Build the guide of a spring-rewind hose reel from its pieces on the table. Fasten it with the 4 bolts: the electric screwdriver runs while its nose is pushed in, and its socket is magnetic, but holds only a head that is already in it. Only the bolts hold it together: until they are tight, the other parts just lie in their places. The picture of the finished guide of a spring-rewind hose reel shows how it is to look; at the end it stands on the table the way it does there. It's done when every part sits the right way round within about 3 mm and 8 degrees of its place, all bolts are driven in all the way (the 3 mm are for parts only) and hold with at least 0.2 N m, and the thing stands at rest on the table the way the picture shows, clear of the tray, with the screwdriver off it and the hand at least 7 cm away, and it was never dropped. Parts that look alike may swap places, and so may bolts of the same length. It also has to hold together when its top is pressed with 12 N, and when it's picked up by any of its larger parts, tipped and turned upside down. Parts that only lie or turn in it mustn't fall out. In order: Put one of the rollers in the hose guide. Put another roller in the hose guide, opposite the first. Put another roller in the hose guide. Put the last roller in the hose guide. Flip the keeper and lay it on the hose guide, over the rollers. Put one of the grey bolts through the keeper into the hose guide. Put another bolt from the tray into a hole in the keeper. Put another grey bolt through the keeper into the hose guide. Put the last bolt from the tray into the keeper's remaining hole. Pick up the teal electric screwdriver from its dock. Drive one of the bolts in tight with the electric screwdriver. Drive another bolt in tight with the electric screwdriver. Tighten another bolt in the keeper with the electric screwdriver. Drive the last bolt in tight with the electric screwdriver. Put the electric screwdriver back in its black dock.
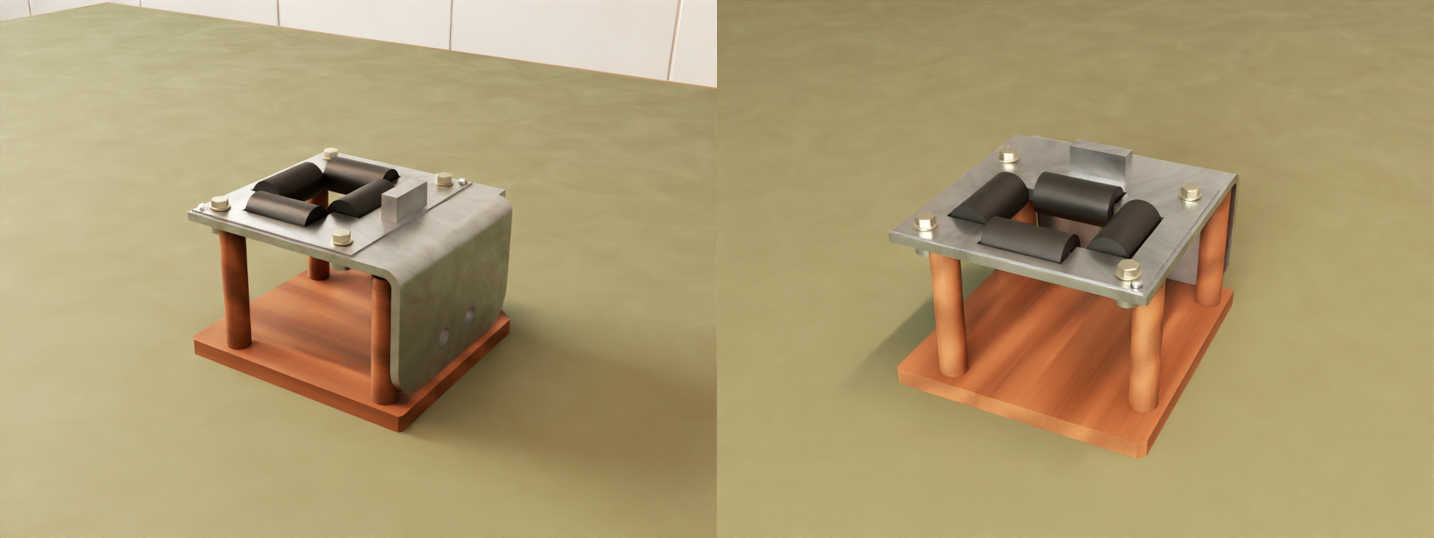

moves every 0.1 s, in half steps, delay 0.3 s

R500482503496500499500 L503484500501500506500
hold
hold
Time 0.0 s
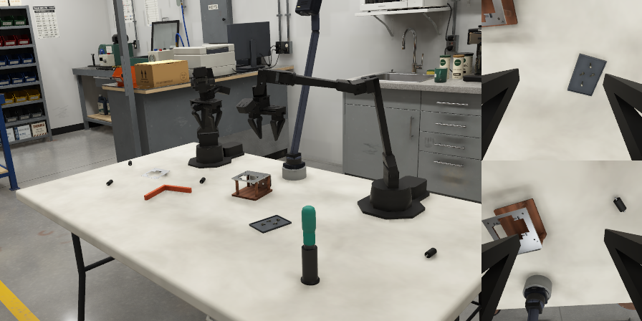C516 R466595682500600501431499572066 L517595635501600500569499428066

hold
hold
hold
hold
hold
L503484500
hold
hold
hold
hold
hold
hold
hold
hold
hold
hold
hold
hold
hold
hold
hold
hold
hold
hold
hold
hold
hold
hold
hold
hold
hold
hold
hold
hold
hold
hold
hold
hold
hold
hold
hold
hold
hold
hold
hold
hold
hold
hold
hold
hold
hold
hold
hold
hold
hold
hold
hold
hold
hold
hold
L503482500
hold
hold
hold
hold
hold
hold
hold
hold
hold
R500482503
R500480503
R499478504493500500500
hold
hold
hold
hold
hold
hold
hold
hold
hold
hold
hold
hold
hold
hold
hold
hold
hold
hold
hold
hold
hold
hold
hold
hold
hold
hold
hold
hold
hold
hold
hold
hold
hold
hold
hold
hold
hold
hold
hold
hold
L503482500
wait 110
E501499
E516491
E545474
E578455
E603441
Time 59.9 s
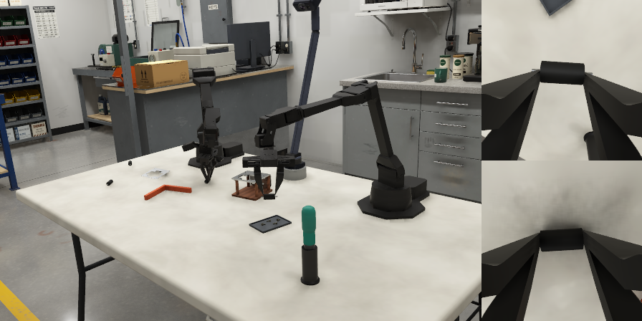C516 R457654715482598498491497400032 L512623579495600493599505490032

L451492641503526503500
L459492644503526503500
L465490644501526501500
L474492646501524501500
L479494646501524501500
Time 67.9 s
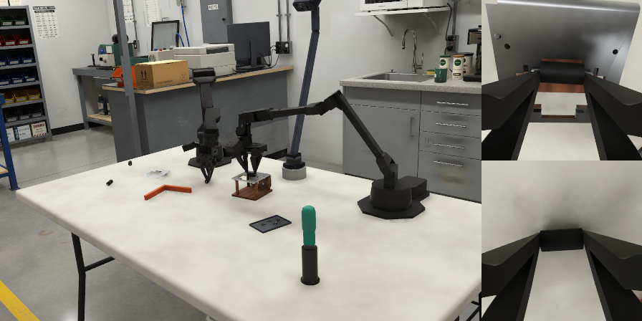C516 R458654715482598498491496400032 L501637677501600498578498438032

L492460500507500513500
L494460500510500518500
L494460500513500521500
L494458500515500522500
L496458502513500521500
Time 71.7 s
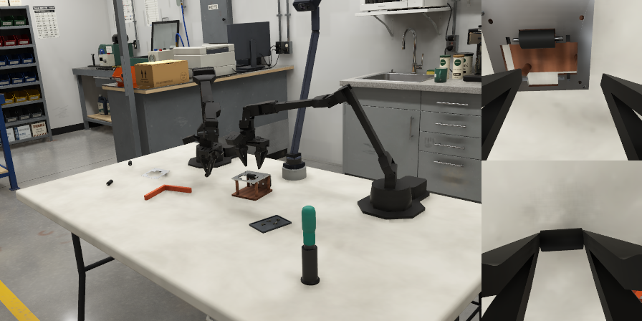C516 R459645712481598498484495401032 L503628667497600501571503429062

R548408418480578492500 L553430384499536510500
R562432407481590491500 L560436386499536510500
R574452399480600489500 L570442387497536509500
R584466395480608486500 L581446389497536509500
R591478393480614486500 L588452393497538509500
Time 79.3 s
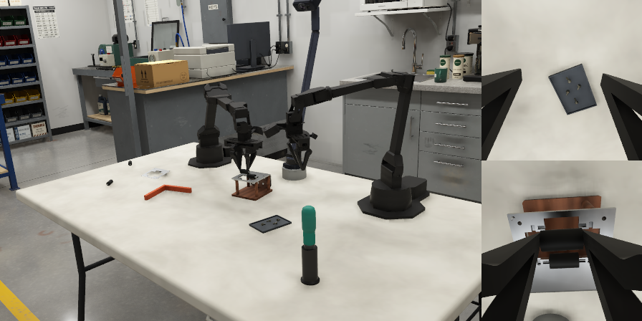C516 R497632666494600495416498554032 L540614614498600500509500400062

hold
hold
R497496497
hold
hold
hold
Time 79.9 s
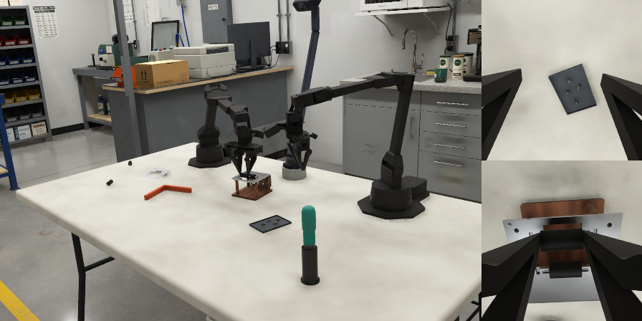C516 R497635666494600495416497554032 L540614614498600500509500400062

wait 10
R497496497
R499500499499500499500
R497504500
R497506497
R498494496494498494500
R500474494486498489500
R500462494481498485500
R500448494478498482500
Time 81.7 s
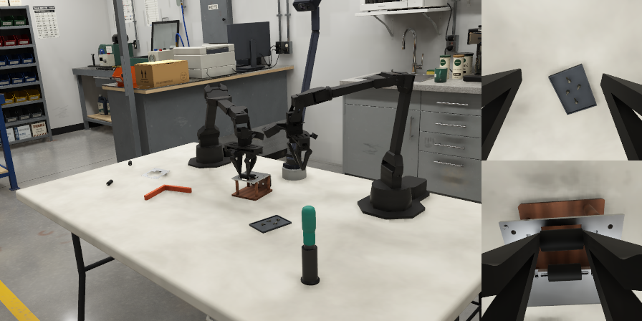C516 R497636666494600495416497554032 L540614614498600500509500400062

R500446494480498483500
R498448496
R498460496487500493500
R500480497496500499500
R500490497500500503500
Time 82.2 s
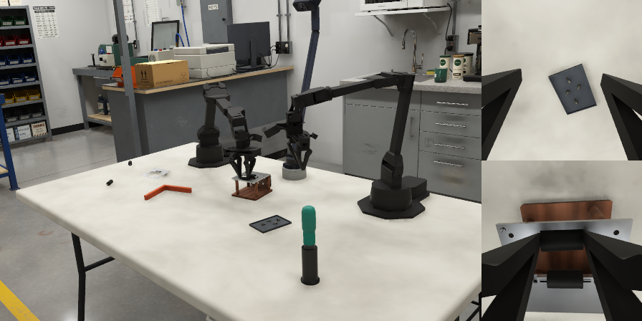C516 R497639666500600491415505552032 L540614614497600500509500400062

R500492497503502508500
R500494494506502511500
R501496493506502514500
hold
R500494494502500507500
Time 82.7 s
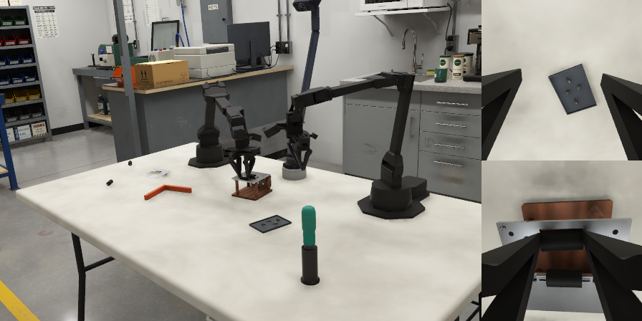C516 R497639666500600491415505552032 L540614614497600500509500400062

hold
hold
R501492496
hold
hold
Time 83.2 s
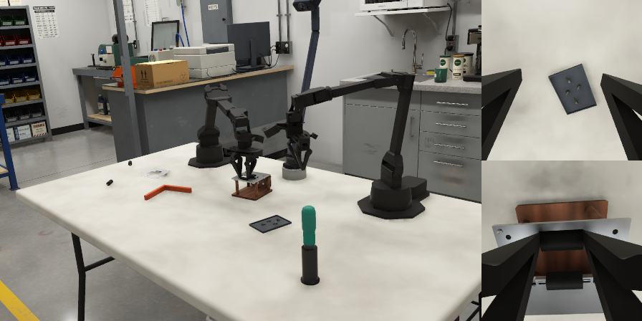C516 R497639666494600495415498553032 L540614614497600500509500400062

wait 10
R501492496497500500514
R501484496496500499509
R501474496494500497500
R501470496493500496500
hold
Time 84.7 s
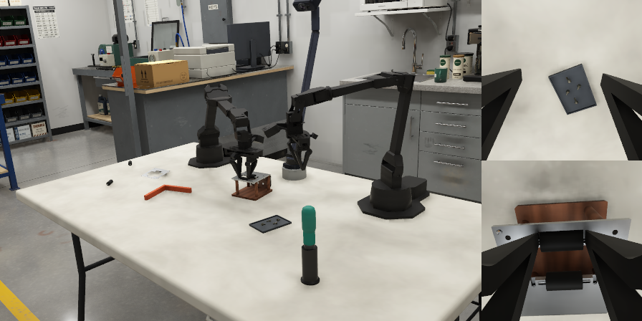C516 R497639666493600495415497553041 L540614614497600500509500400062

R501454493490500496500
R501436493489500495500
R496420490487504496500
R487406488487508496525
R467412482492516500500
R444430480496524504500
R416440478497534509500
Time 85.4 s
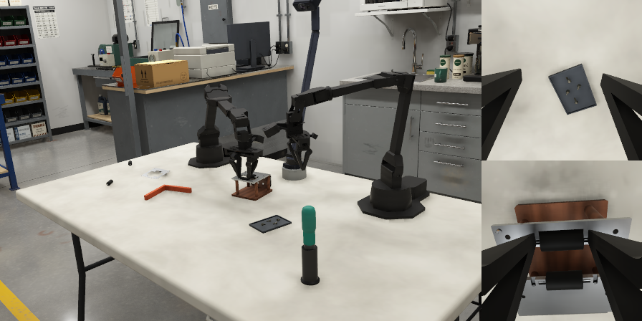C516 R497639666494600495415497553041 L540614614497600500509500400062

R388448476500544511500
R365458476502552513500
R352462478500558514500
R345468482499560516500
R343472491499560516500
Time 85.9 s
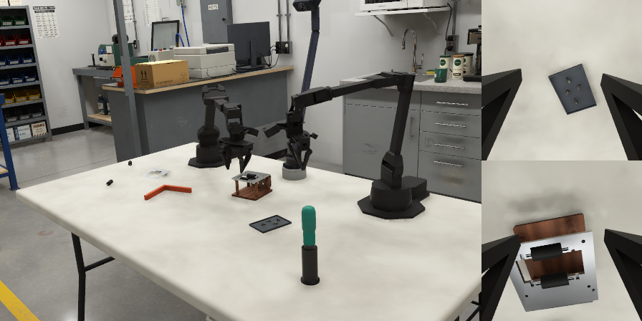C516 R486630664489599497425494566066 L540614614497600500509500400062

R343476499500560517500
R342478506500560517500
R345480512500562517500
R346482519500562517500
R348484526500562520500
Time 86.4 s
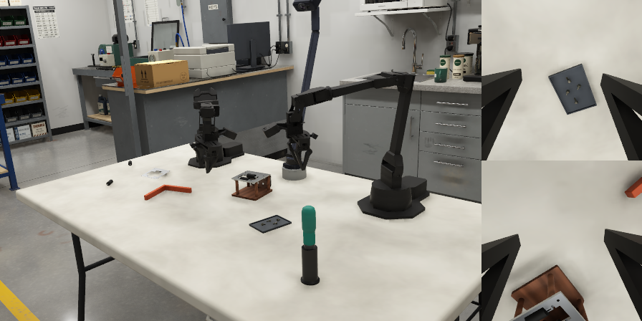C516 R458626661479598505457486589066 L540614614497600500509500400062

R349484530500562520500
R351484537500562520500
R352484544500562520500
R354484554502562521500
R356484561502560521500 L499482499499502507500
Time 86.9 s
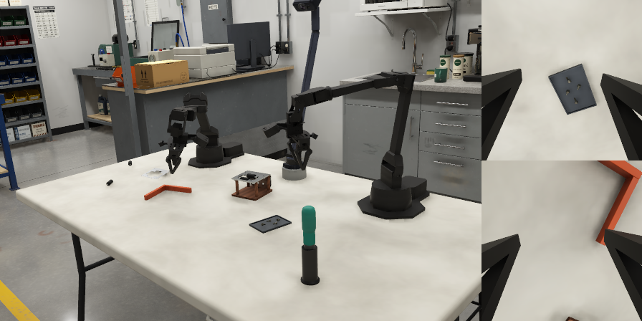C516 R429625665472594518499481598066 L540614614497600500509500400062

R359486570503560523500
R359486575502560524500
R360486582503560525500
R363484588503560525500
R372488593505560524500
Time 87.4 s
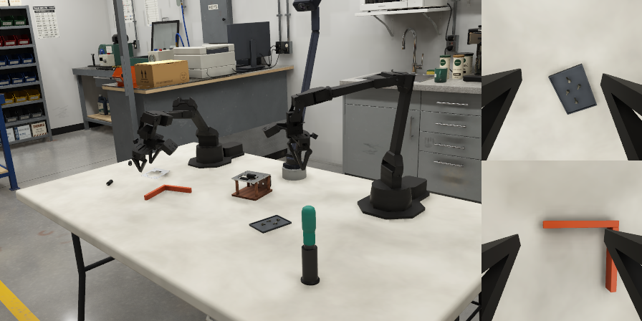C516 R402624675470590532540481590066 L540614614497600500509500400062

R382494597505560524500
R392508596505556524500
R399524591506552522500
R407546586508546521500
R414562578509540520500
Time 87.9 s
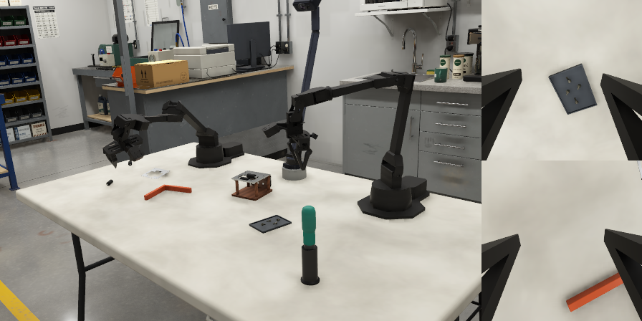C516 R377625692473584547574487565066 L540614614497600500509500400062

R425570572507536518500
R434572569506534517500
R446568565505530515500
R456560560505526513500
R469546550503518511500
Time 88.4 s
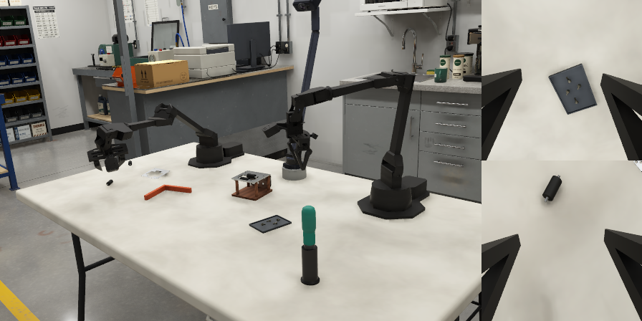C516 R360634708478578559592496539066 L540614614497600500509500400062

R478532537503512508500
R486516523502508507500
hold
hold
R496494504
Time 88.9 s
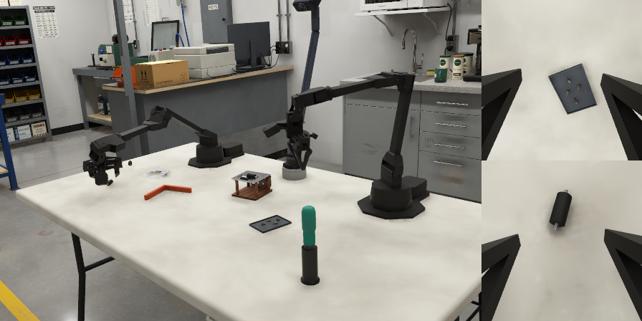C516 R352646719483574565597503523066 L540614614497600500509500400062

hold
hold
hold
hold
hold
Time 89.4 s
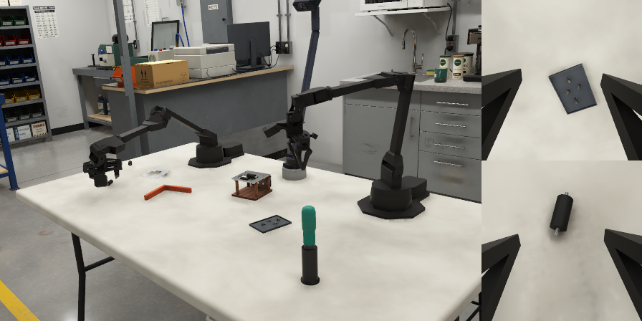C516 R351648720483574566598503521066 L540614614497600500509500400062

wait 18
R494488503
R492474506497502506500
R489456512497502509500
R486454526503504508500
R485458541509506511500
R486474555519508509500
R489492564524508507500
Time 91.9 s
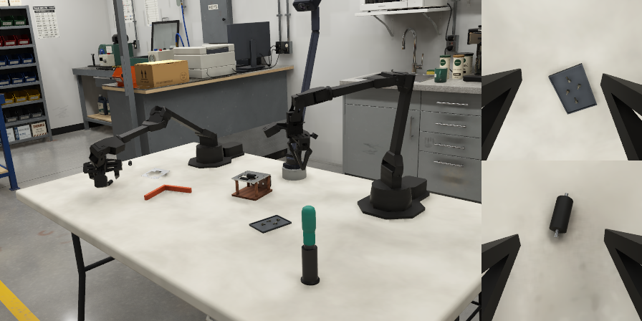C516 R351648721484573566598503521066 L540614614497600500509500400062

R490498560526508505500
R493504548523506505500
R495504534517506505500
R495502520511504505500
hold
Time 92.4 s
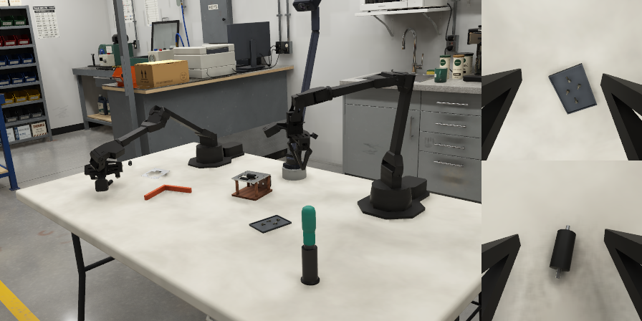C516 R350650730485563576598502518066 L540614614497600500509500400062

R496494507504502504500
hold
hold
hold
hold
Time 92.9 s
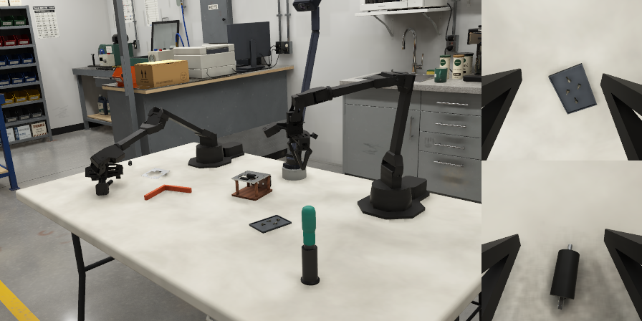C516 R349651734485557581599503516066 L540614614497600500509500400062

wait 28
R496474499499502504500
R493448496493500507500
R491430495489496503500
R491418497484490493490
R492408500477480478500
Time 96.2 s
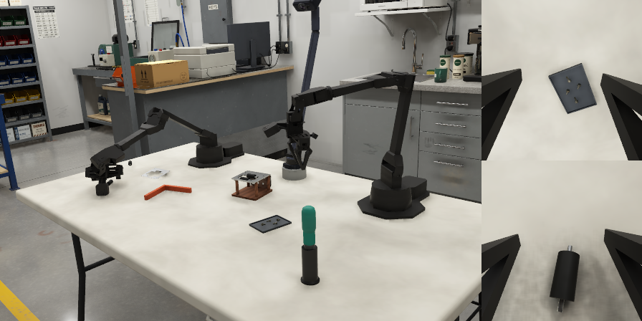C516 R349651734486556582599503515066 L540614614497600500509500400062

R493408502469468462500
R496416502461452449500
R499426499451436439500
R503440494442422436500
R507452490435412441500
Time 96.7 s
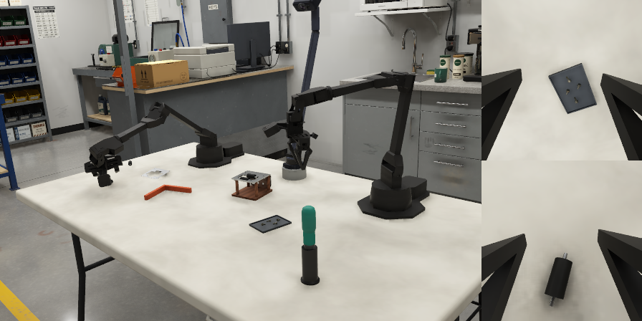C516 R349645735487565575595486528056 L540614614497600500509500400062

R510466484432408452500
R511478477430408463500
R511484474436416477500
R508484474442428489500
R504482479453446500500
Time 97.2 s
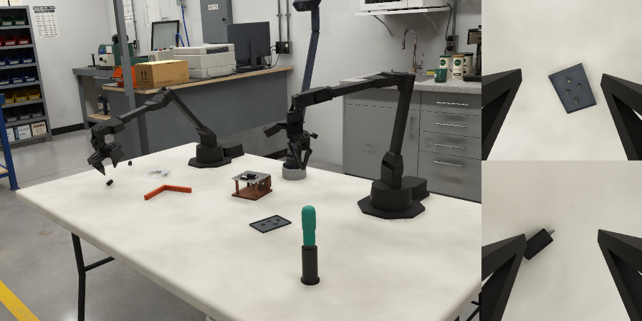C516 R351644733493591540550469581056 L540614614497600500509500400062

R498476484463462506500
R496470490475478509500
hold
R493460496
hold
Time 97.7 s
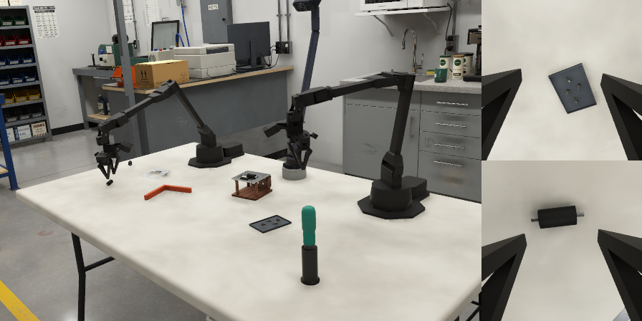C516 R354649729494600507507493599056 L540614614497600500509500400062

hold
hold
hold
hold
hold
hold
L500484500
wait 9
R493472496494500506485
R496498499497500503500
R496518502499498501500
R496532502
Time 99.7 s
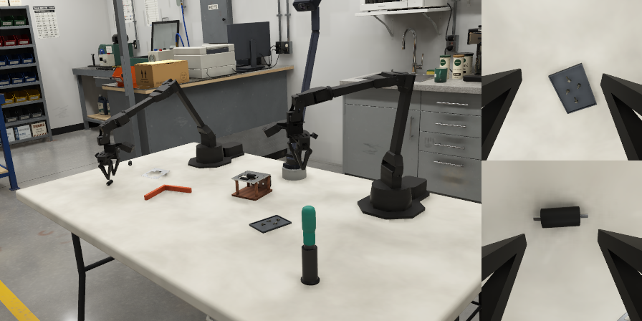C516 R354649729494600504505496600056 L540614614497600500509500400062

R493534502
R490524499499498501500
R489510497
R487502499
R487496499499500501500
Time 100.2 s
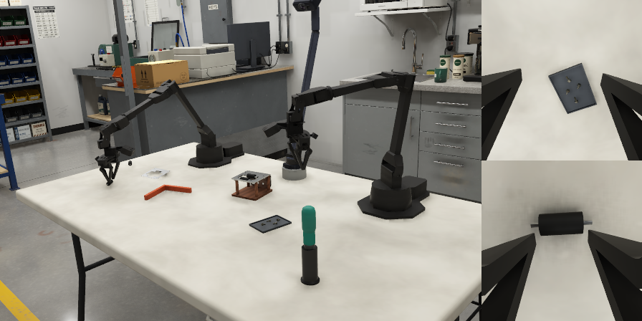C516 R353654729494600504504496600041 L540614614497600500509500400062

R484492499
R483490498
R483490498
R484490499
R486490497
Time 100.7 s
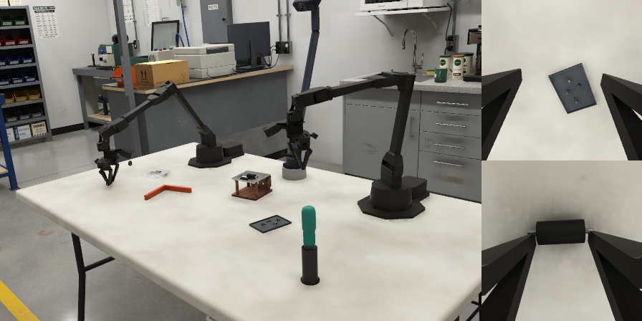C516 R352656729494600504503496600041 L540614614497600500509500400062

R489480497497500503500
R493464493493500507500
R494448492493500510500
R493434490
R490424490
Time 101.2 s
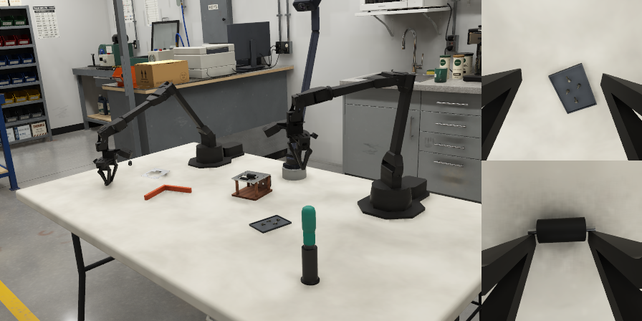C516 R351656730494600504503496600041 L540614614497600500509500400062

R490420490493502510500
R487424490
hold
hold
hold
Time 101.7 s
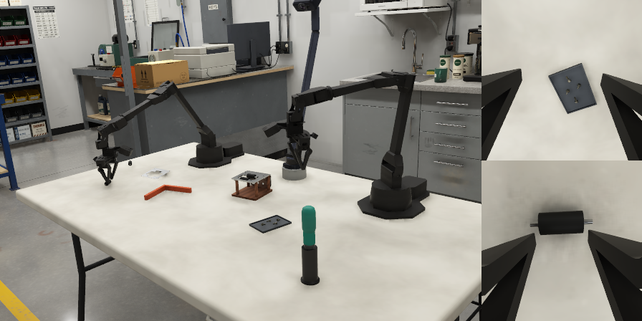C516 R352653729494600504504496600041 L540614614497600500509500400062

hold
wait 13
R489448492493500513503
R486452492495500520500
R483452492496500533500
R480452492498498551500
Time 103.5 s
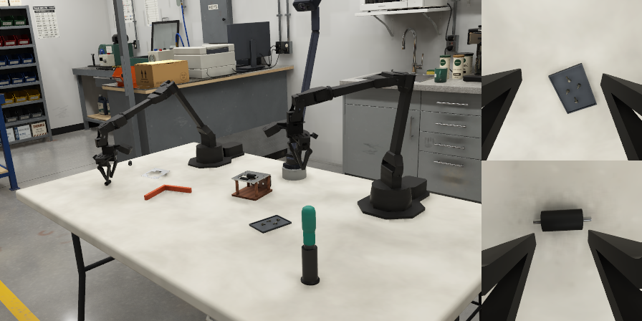C516 R351651729494600504504496600041 L540614614497600500509500400062

R480448489497496561500
R481446485494494558500
R485446483494492547500
hold
hold
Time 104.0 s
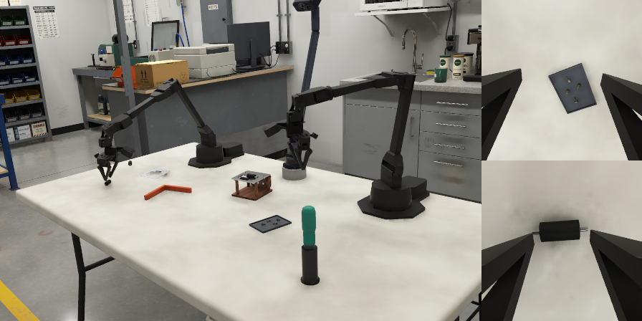C516 R350651730480598506505495600044 L540614614497600500509500400062

hold
hold
R494456492493498510500
hold
hold
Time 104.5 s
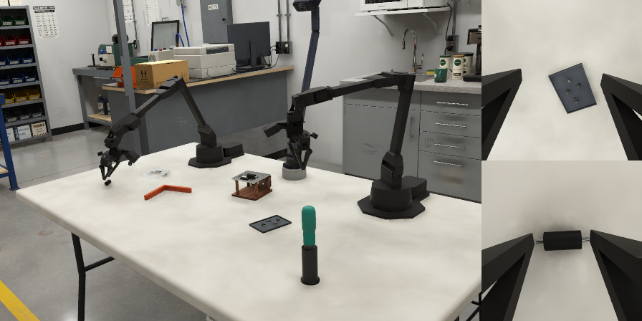C516 R348649728461592505503495600044 L540614614497600500509500400062

R494456492493500510500
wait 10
R494460494
R496482496496498504500
R499502499499498501500
R499510499
R500516500
R500516500
R499512499
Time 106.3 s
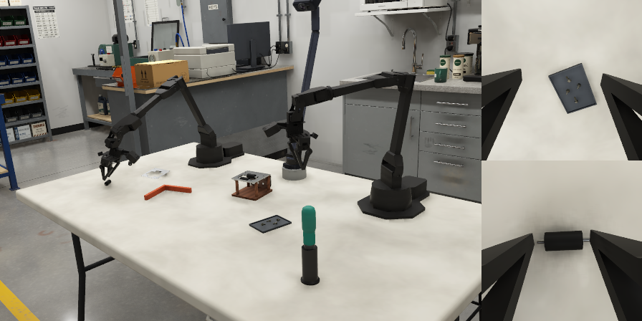C516 R348650728460591505502496600044 L540614614497600500509500400062

R499506499
hold
hold
R499498499500500500480
hold
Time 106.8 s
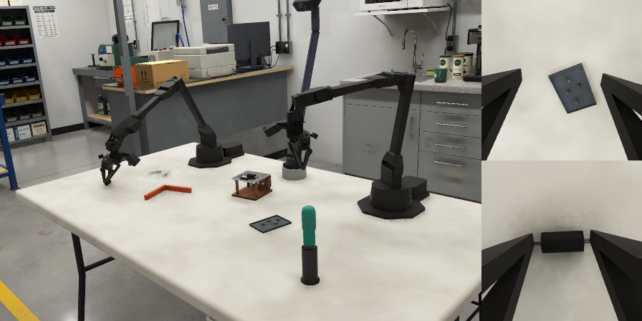C516 R348653728460592505502496600044 L540614614497600500509500400062

hold
hold
hold
hold
hold
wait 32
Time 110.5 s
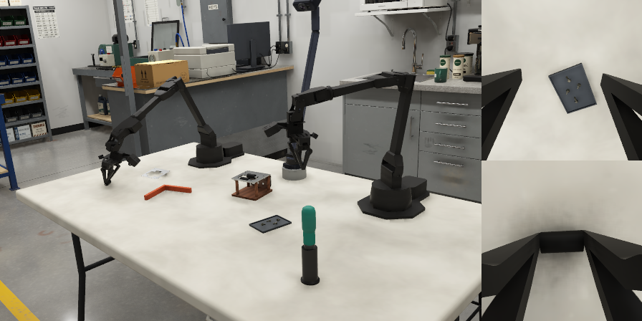C516 R349653728460592505502496600032 L540614614497600500509500400062

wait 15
R499494499
R497474497499500504500
R496444493495500509500
R496420490493500510500
R497400486
R501378473489504512500
R508364457487506510500
R519354443486508509500
R530350431482510507500
R544350425480510506500
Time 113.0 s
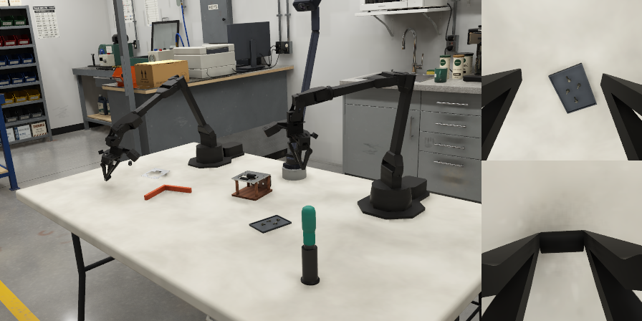C516 R349648728460592505503495600032 L540614614497600500509500400062

R558352420479510505500
R572360416480510503500
R582372412479510502500
R591402407482510499500
R600438402483510495500
